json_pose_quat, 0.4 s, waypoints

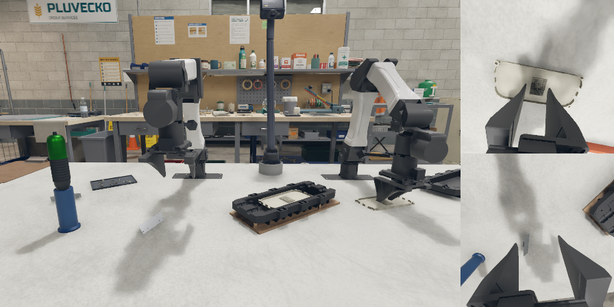R 400 -294 118, -4 -1 -100, 6 100 -1, 75. L 306 302 18, 0 0 -100, -32 95 0, 40. Camera 1019 -143 312, -97 -3 -22, -3 100 0
{"right": {"position": [0.400, -0.294, 0.118], "rotation": [0.021, -0.031, -0.999, 0.005], "gripper": 0.075}, "left": {"position": [0.306, 0.302, 0.018], "rotation": [0.001, 0.160, -0.987, -0.001], "gripper": 0.040}}

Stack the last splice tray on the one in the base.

{"right": {"position": [0.400, -0.293, 0.118]}, "left": {"position": [0.306, 0.302, 0.013]}}
